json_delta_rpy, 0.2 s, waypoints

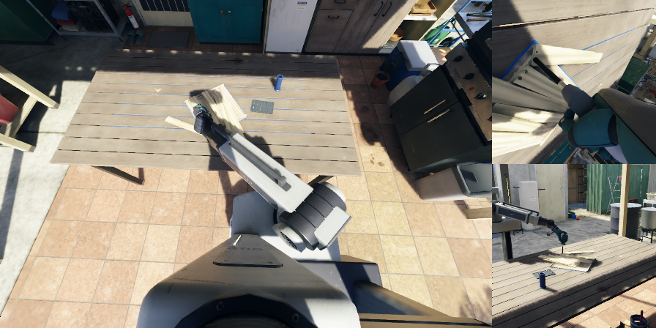R 607 396 146, 85 -36 -38, 19 88 -43, 0, tips 38 65 102, 19 31 73, 5 28 74, -8 26 68, -19 29 64. Base. Camera 10 175 884, 36 1 -93, 3 -100 0

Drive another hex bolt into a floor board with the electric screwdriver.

{"arm": {"position": {"x": -0.7, "y": 0.1, "z": 0.6}, "rotation": {"roll": 0.2, "pitch": 0.8, "yaw": 0.0}, "thumb": {"thumb_x": -2.6, "thumb_y": 6.4, "thumb_z": -3.8}, "index": {"index_x": -0.9, "index_y": -0.1, "index_z": -20.8}, "middle": {"middle_x": 0.0, "middle_y": -0.1, "middle_z": -0.1}, "ring": {"ring_x": 0.2, "ring_y": 0.5, "ring_z": -3.2}, "little": {"little_x": 3.7, "little_y": 0.3, "little_z": -3.7}}}
